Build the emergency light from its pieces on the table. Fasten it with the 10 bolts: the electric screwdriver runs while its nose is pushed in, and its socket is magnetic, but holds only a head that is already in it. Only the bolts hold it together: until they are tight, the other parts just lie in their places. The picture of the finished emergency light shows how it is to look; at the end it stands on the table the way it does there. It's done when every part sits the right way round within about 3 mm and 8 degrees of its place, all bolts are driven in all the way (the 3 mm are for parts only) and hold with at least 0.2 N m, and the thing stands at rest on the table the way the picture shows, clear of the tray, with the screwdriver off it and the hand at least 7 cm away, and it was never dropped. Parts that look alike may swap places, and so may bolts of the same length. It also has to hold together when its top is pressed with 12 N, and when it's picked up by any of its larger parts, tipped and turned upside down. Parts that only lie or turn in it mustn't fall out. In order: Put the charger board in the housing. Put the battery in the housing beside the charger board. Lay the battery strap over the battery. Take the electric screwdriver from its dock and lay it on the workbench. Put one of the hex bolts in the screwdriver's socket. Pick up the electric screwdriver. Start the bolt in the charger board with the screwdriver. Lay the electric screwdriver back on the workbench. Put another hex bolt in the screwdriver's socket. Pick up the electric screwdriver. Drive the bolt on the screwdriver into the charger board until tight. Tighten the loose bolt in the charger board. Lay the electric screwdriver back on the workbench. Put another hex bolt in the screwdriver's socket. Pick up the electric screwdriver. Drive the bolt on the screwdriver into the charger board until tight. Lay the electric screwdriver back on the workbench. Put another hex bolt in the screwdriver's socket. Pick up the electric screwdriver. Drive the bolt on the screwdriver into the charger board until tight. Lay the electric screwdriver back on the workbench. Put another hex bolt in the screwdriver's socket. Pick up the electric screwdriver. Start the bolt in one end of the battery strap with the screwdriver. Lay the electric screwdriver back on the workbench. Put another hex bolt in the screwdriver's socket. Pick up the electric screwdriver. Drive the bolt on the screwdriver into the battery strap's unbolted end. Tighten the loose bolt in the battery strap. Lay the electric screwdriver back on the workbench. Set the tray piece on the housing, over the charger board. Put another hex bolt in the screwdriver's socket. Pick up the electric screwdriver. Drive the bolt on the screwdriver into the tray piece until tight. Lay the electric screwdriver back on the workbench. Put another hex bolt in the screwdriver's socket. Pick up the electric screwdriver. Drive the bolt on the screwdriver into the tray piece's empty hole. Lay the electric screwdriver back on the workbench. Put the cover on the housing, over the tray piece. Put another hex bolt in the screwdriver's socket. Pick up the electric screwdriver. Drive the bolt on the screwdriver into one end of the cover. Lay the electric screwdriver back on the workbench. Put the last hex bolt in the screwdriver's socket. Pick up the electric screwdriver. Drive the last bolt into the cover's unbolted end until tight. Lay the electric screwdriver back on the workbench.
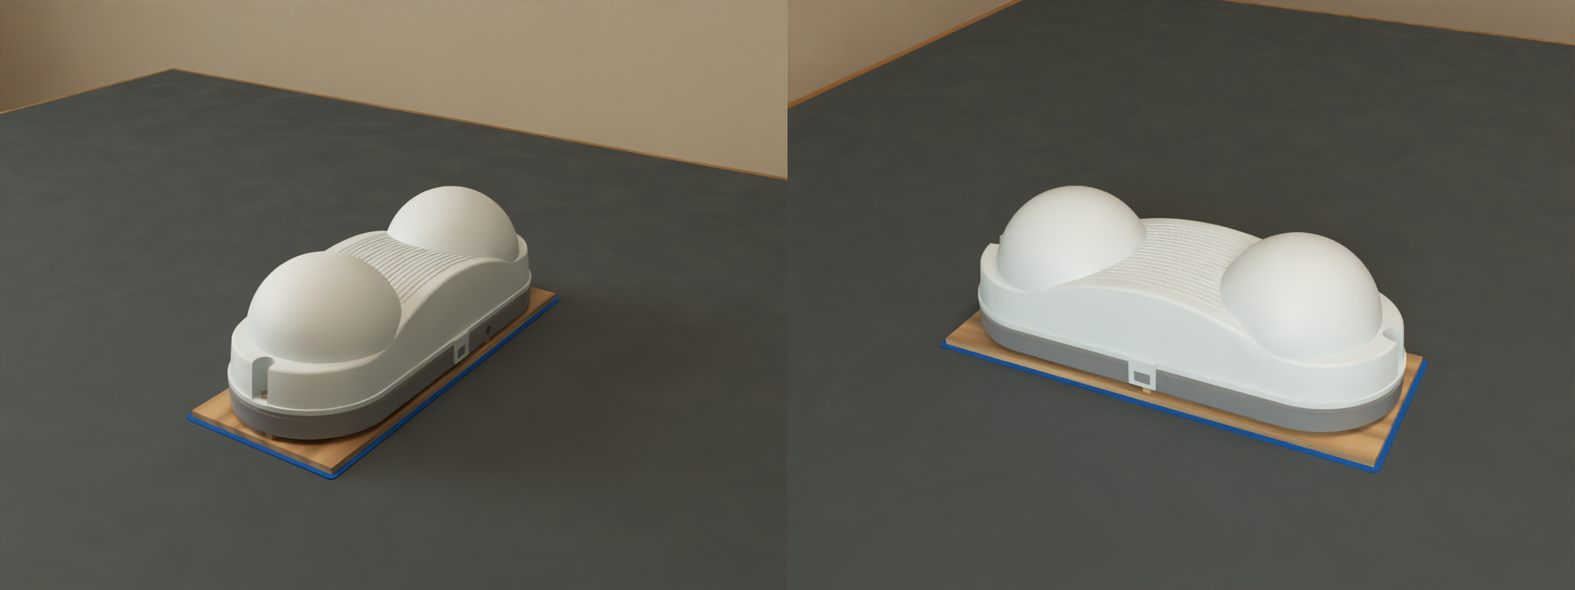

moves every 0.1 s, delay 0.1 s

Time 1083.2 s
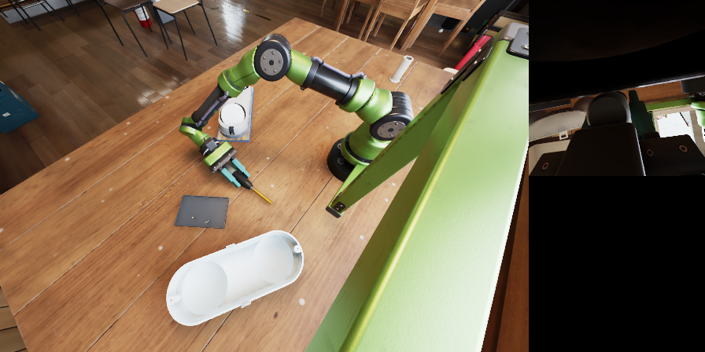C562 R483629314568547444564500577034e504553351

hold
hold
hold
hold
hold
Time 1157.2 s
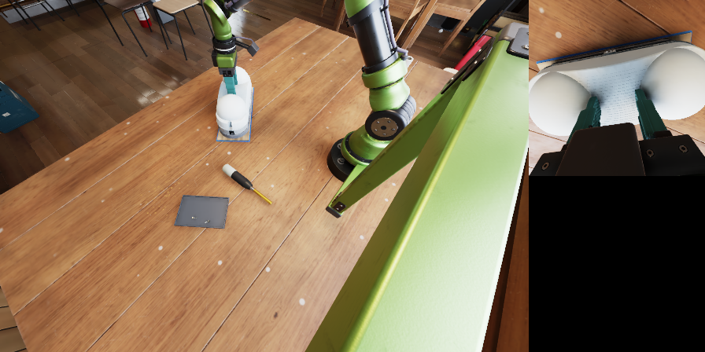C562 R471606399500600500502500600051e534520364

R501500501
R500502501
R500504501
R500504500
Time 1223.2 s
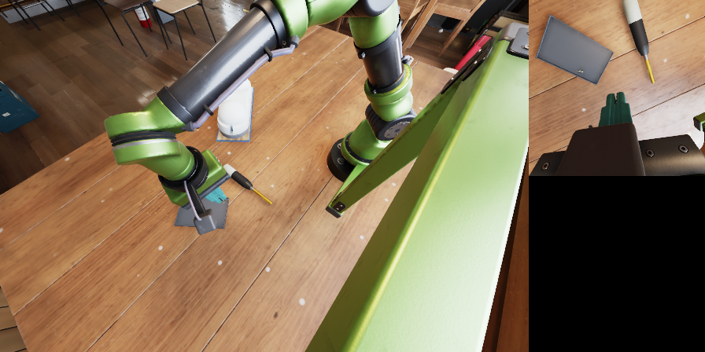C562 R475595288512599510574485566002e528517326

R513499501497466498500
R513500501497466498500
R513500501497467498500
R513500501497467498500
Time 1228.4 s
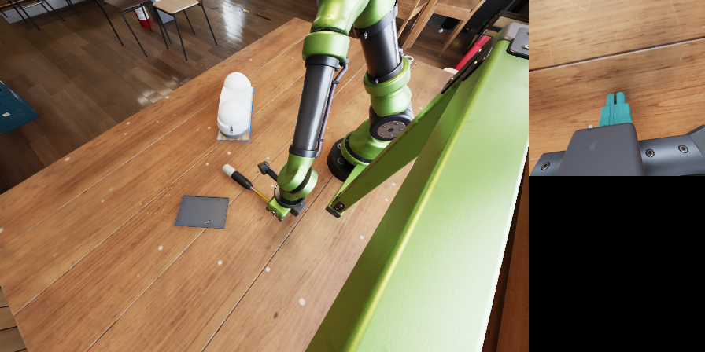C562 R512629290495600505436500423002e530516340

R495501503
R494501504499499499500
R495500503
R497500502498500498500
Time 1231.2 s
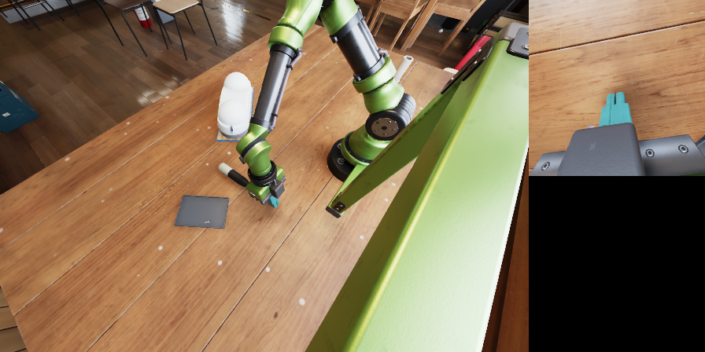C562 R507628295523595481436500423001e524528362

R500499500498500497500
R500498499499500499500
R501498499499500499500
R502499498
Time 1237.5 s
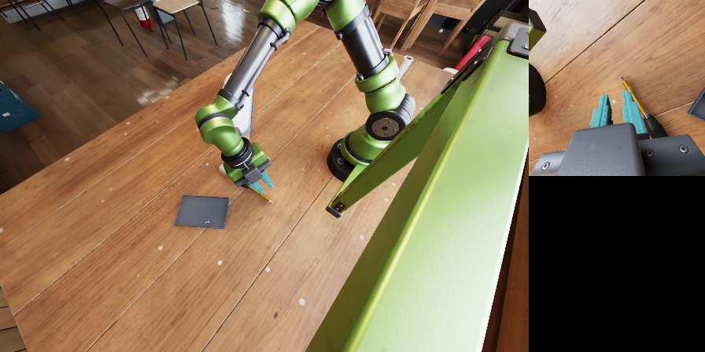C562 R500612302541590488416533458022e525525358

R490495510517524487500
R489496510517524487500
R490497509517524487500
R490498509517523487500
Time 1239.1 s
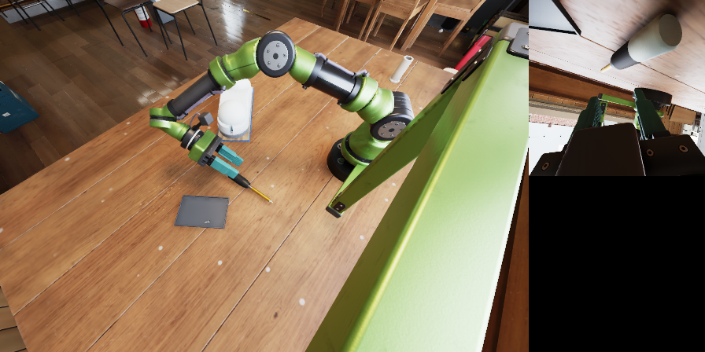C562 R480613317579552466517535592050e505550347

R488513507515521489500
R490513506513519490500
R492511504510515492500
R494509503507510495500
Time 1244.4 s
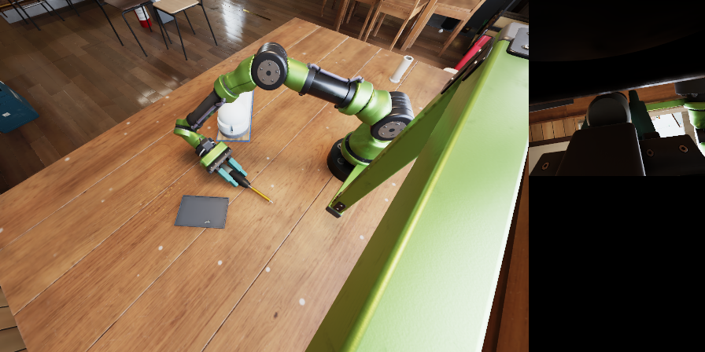C562 R481629315571547448559500581034e503556347

hold
hold
hold
hold
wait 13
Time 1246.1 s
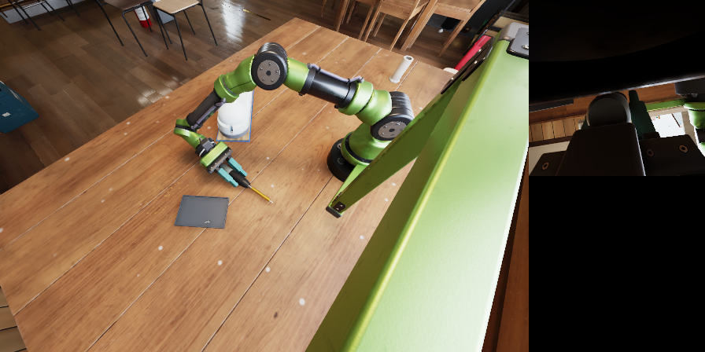C562 R481629315571547448559500581034e503556347

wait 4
R500499500
R500493500
R500486500
R500478500
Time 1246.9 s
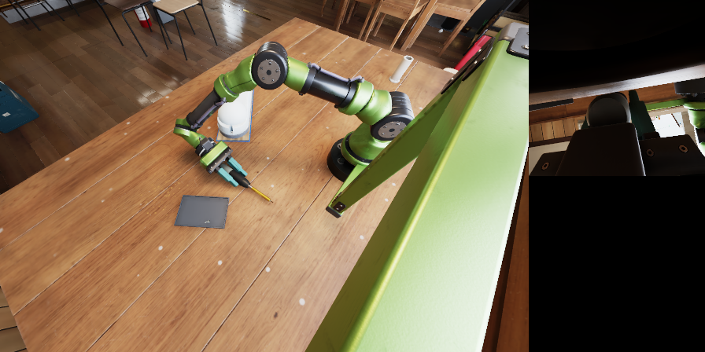C562 R481628315571547448559500581034e503555347

R501472500
R500469500
R500468500
R500468499
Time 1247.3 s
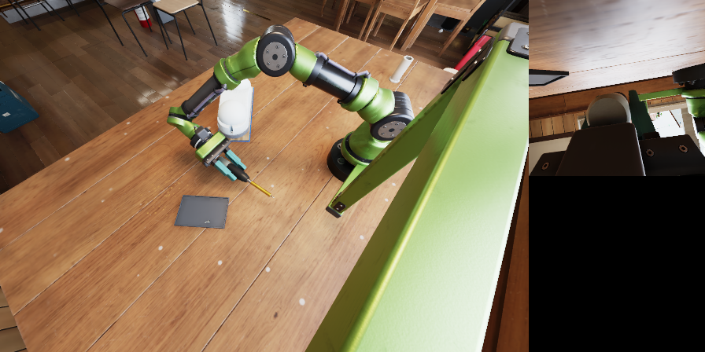C562 R481616315571548448559501581034e506547348

R499467498
R500467500
R500467501
R500469500
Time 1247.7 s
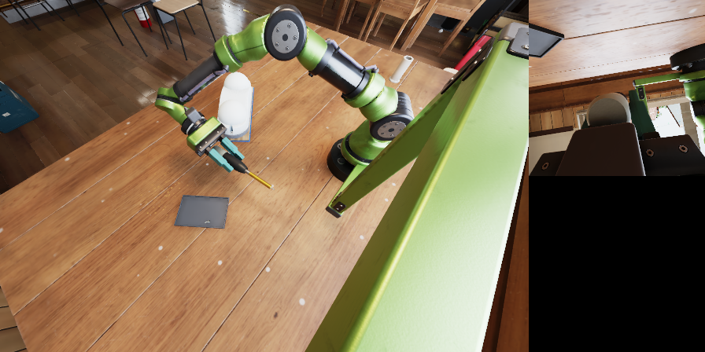C562 R481602315571547448559501581034e510540348

R500472500
R501478500
R501485500
R500493500
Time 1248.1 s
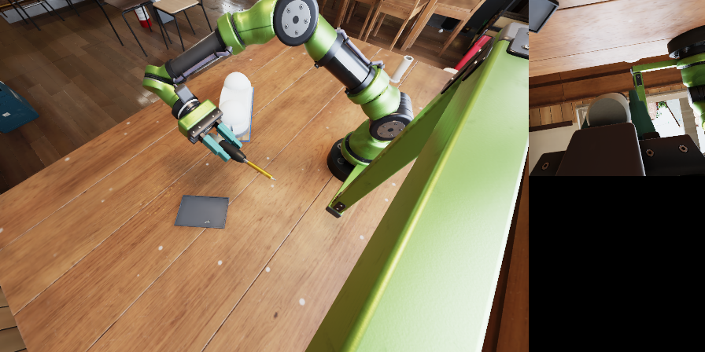C562 R481590315571547448559500581034e513535349

hold
hold
hold
R500499500
hold
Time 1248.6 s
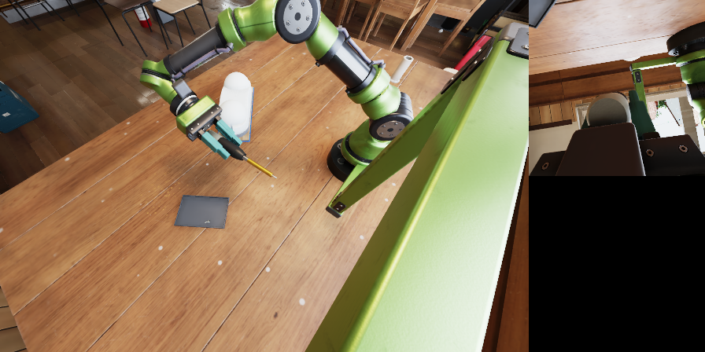C562 R481588315571547448559500581034e514535349

hold
R497500504500500501500
R491500513500500505500e500500502
R484499527501500512500
R477498542501499519500e504496507
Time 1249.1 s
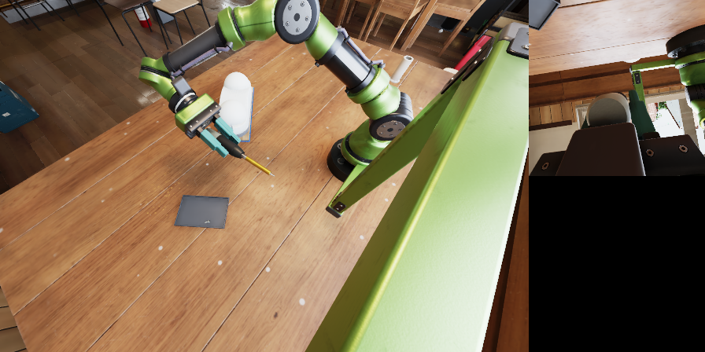C562 R479588318569550448559502581034e513535350

R472497559501496528500e507493509
R473495567501492534500e512489511
R478493568500489536500
R482491569499486537500e519485517
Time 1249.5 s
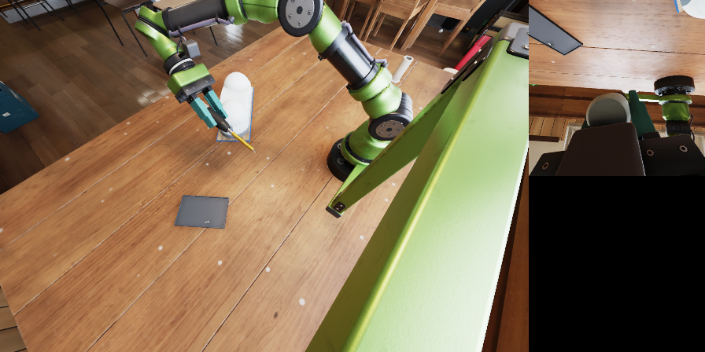C562 R468587342547574452549523584034e517532354

R485488570497484538500
R490486567495485535500e520492525
R496486561494487530500
R500486554494488524500
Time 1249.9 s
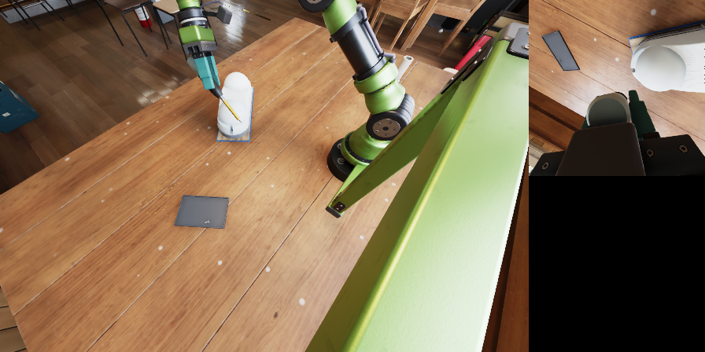C562 R462582372511588455510544589034e525528364

R503487546494490519500e507512526
R505489537495493514500
R504491527497495510500
R503494519498497507500
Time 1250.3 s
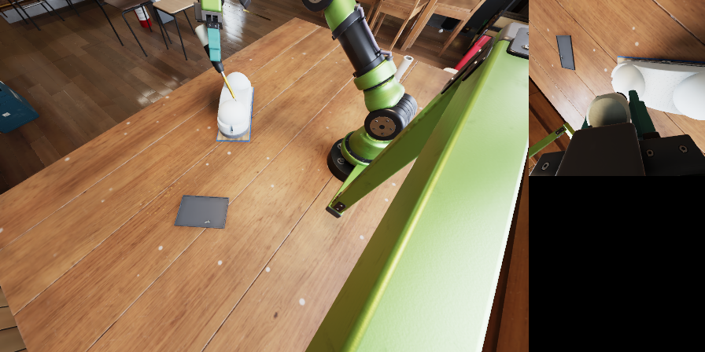C562 R463577392492585447482551584034e529532375

R503496512498498504500
R502497506
hold
hold
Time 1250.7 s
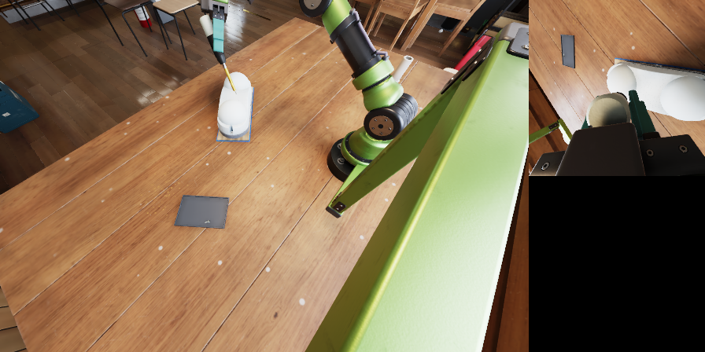C562 R464575398488583445475551582034e530536380

hold
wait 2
R500499502501500501500
R503497512504498504500
R508492529509495508500
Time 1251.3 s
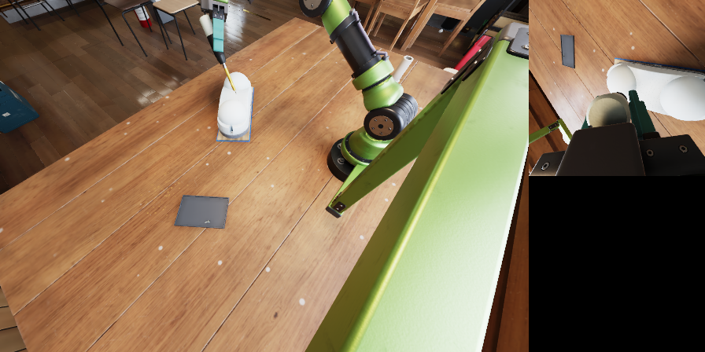C562 R464575399487583446475550583034e530536380

R513486547514492513500e507503509
R519481558518489518500
R523478560519487521500
R524479553516488519500e520498514
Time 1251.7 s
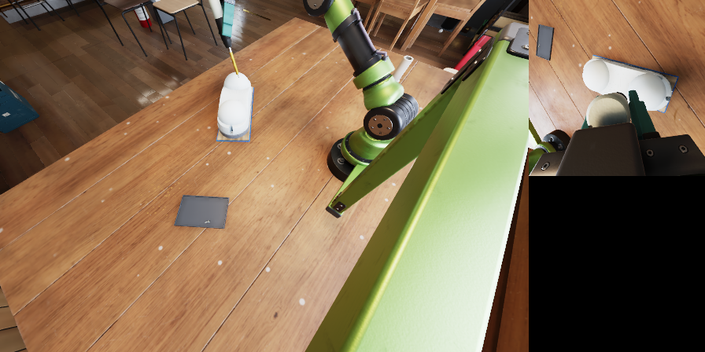C562 R470569417476589461457527586034e534536384

R519483537511491514500
R510491520506495508500
R503496507
R501499501
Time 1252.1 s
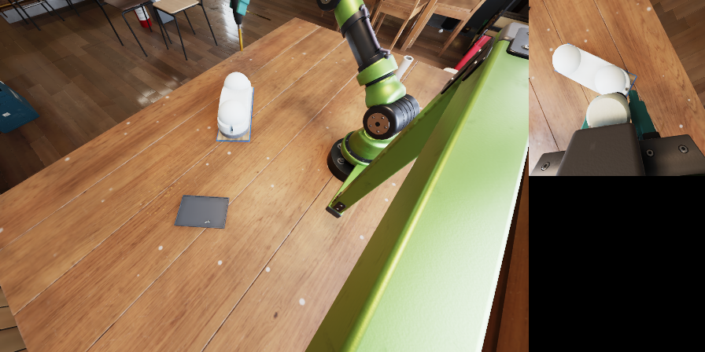C562 R478562434461588473443500582034e541536389

hold
hold
hold
R500501500
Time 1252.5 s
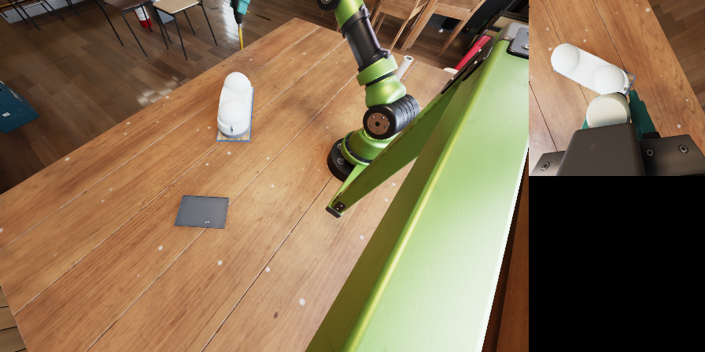C562 R478562435461588473443500582034e541537389

R500508500
R500516499
R500525499
R500532499
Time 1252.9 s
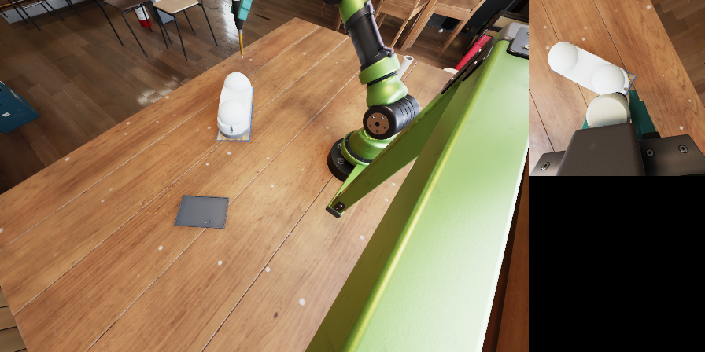C562 R478568435461588473443500582034e542534387

R501534500
R501531501
R501523501501500500500
R501514501
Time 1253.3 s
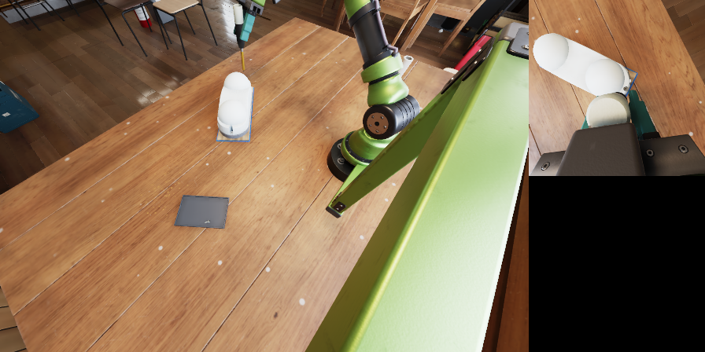C562 R478582435461588473443500582034e544531386

R501505500
hold
R500499500
hold
hold
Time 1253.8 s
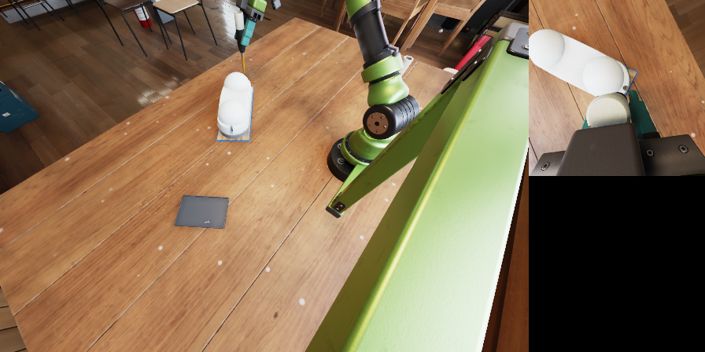C562 R478585435461588473443499582034e544530386

hold
hold
hold
hold
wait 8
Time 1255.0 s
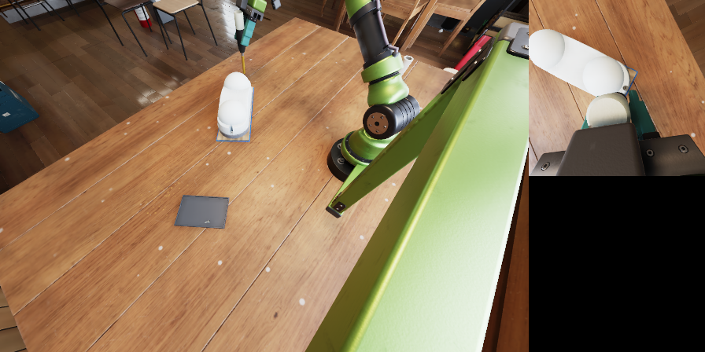C562 R478585435461588473443499582034e544530386

hold
hold
hold
hold
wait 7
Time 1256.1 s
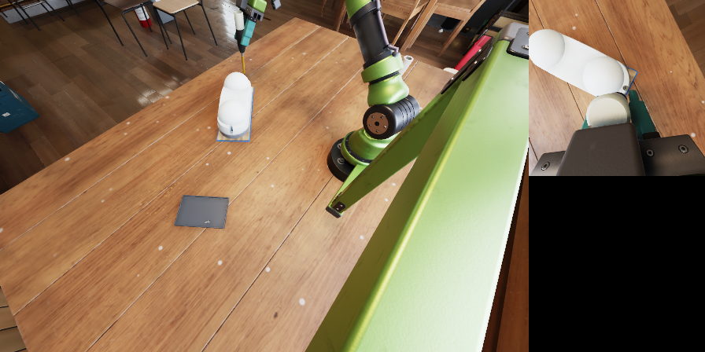C562 R478585435461588473443499582034e544530386

hold
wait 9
R498500501
R495500501
R491501502
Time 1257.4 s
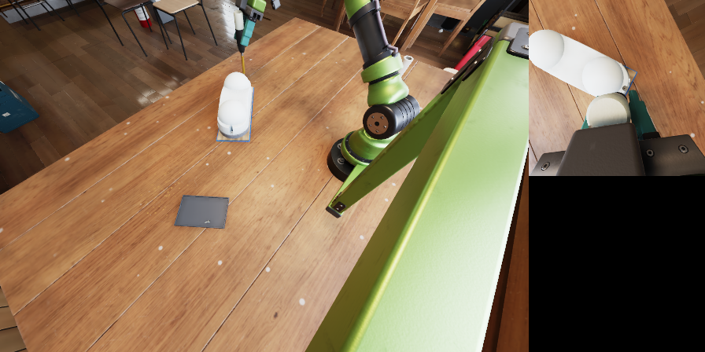C562 R477585435461588473443499582034e544531386

R488502503
R487504502
R488506500
R492507499
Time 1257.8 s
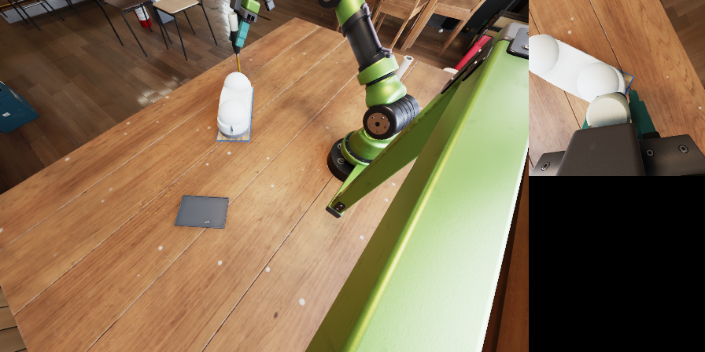C562 R472586436461588473443500582034e541535388

R496506499
R499505499
R500502499
hold
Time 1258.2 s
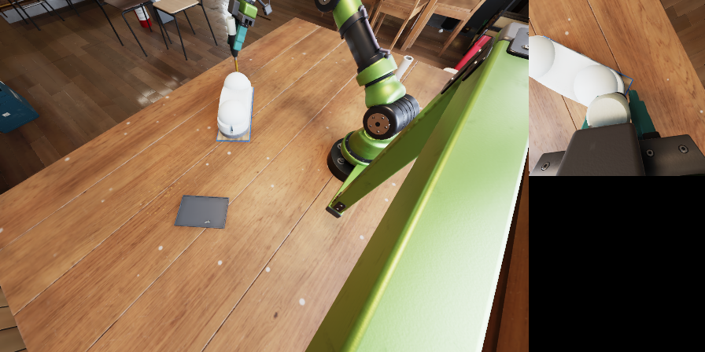C562 R471589435461588474443499582034e539537388

hold
hold
hold
hold
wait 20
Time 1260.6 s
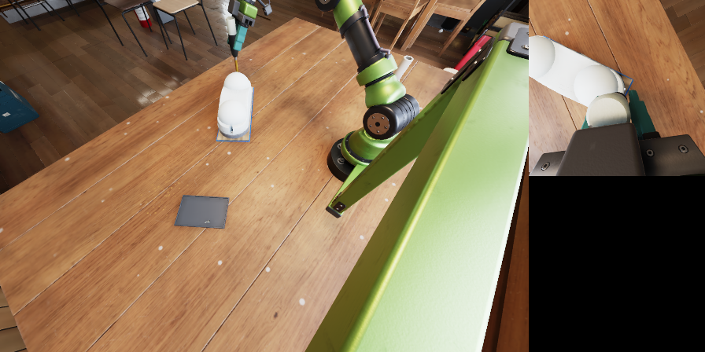C562 R471589435461588474443499582034e540537388

hold
hold
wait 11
R500503499
R501505499
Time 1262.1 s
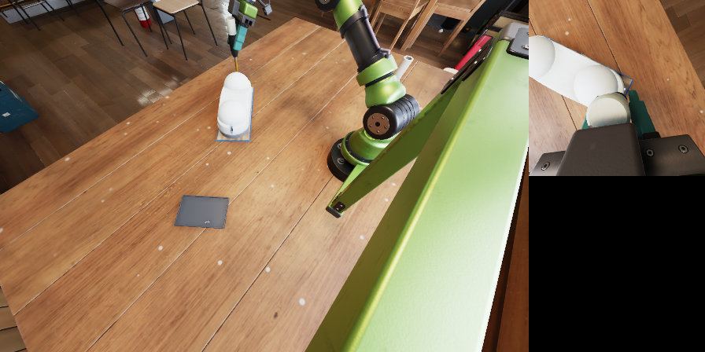C562 R471589435461588474443499582034e540537388

R501506499
R501507499
R500508499
R500507499
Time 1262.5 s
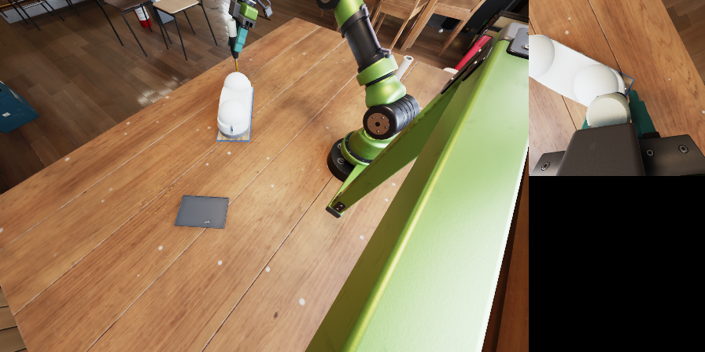C562 R471590435461588473443499582034e540536388

R499502498
R500500498
R500500499
R500501499499500500500
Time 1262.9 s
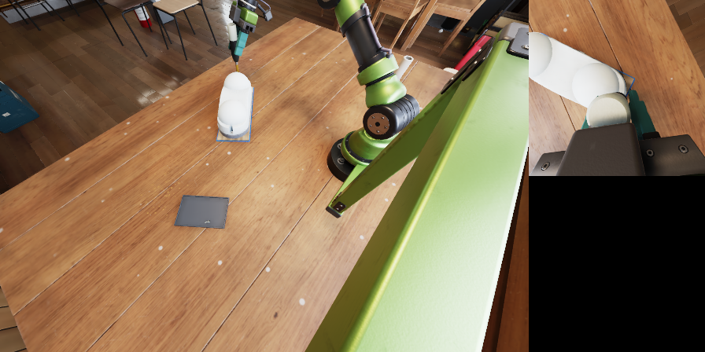C562 R471593434461588474443499582034e540535388

R500502499
R500502499
R500502500
R500502500
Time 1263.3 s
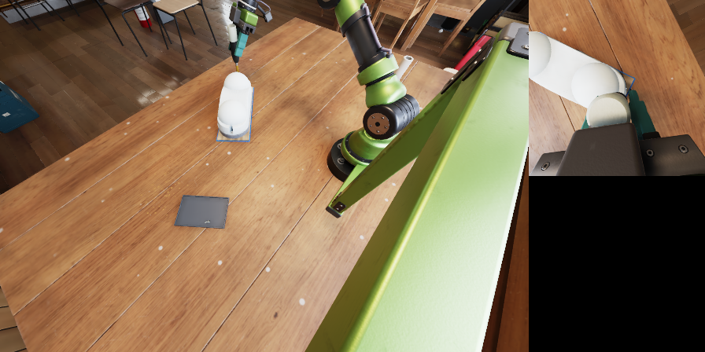C562 R471594434461588474443499582034e540535388

R500502499
R500502499
hold
hold
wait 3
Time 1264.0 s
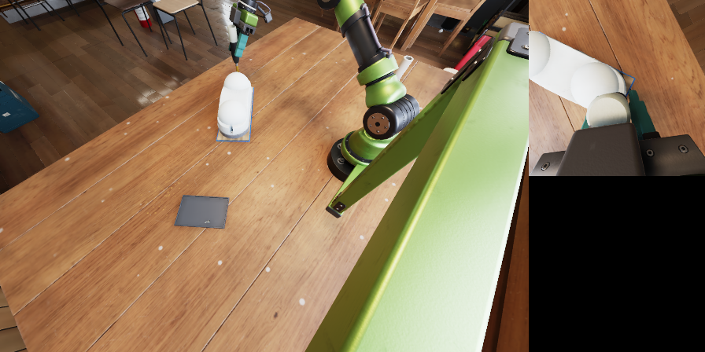C562 R471594435461588474443499582034e540536388

hold
R499503499
hold
R500504499
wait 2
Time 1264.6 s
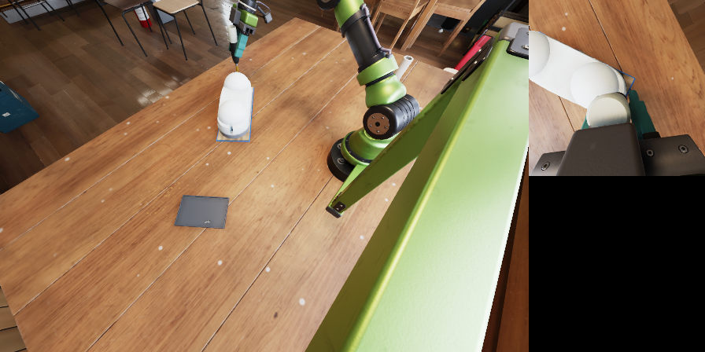C562 R471594435461588474443499582034e540536388

hold
hold
hold
R500504499
hold
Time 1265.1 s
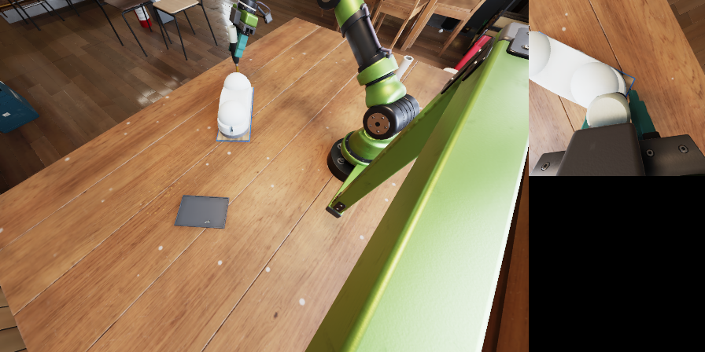C562 R471594435461588474443499582034e540536388

hold
hold
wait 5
R500504499
hold
